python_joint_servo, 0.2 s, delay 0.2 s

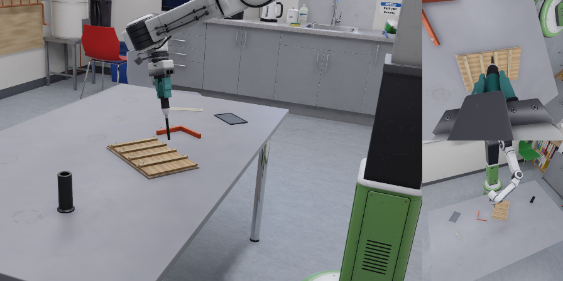R joints -5 63 87 70 -72 -98 52, 721 -279 215, -24 16 -96, -86 43 28, 31. Torso joints 599. Base. Camera -12 1332 682, 30 -89 -34, -94 -34 7
arm.servo_j([-0.094, 1.106, 1.524, 1.218, -1.265, -1.704, 0.903])
arm.gripper.move(0.031)
torso.move(0.599)
base.move(0.000, 0.000, 0.000)

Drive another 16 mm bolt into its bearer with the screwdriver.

arm.servo_j([-0.244, 1.086, 1.562, 1.531, -1.100, -1.578, 0.748])
arm.gripper.move(0.000)
